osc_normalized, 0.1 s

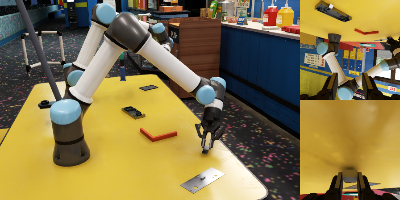R 621 -503 32, -38 -57 -73, 82 -57 1, 21. L 581 194 233, -45 -84 -30, 89 -44 -9, 38. Camera 168 -1567 618, 19 93 -32, 98 -21 -3

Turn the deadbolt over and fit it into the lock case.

[-0.014, 0.036, 0.077, 0.028, 0.016, 0.000, 1.00, -0.015, -0.044, 0.001, -0.034, -0.089, -0.019, 0.11]
